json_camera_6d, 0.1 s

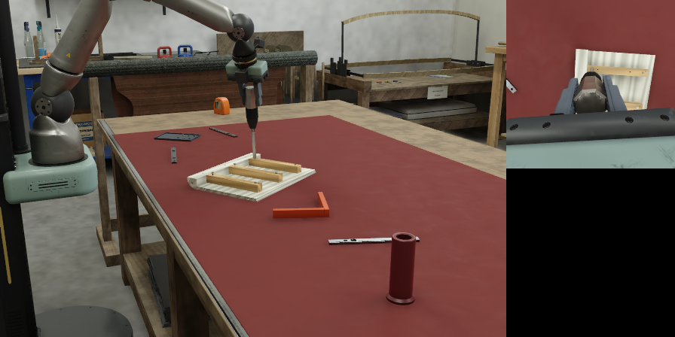R -3 -198 1732, 15 83 54, 90 12 -42, 33. Base. Camera 496, -2 -96 -28
{"arm": {"position": [-0.003, -0.198, 1.732], "rotation": [0.408, -0.551, 0.728, 0.901, 0.116, -0.418], "gripper": 0.033}, "base": [0.000, 0.000, 0.000]}

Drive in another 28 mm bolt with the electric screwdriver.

{"arm": {"position": [-0.010, -0.191, 1.719], "rotation": [0.395, -0.615, 0.682, 0.901, 0.114, -0.418], "gripper": 0.001}, "base": [0.000, 0.000, 0.000]}
